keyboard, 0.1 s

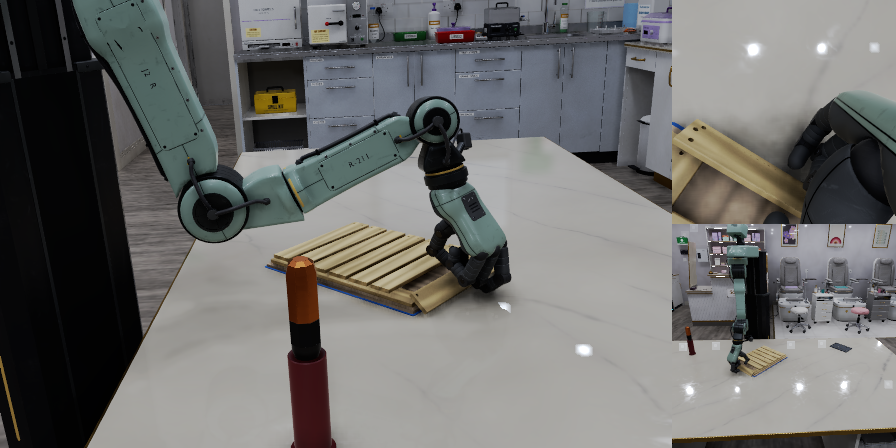R 178 431 992, -23 92 32, 68 39 -63, 28, tips 22 23 129, 22 89 130, 8 52 88, -13 48 79. Base. Camera 445, -2 32 95, 100 5 0

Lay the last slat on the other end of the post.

> f1 k2 l1
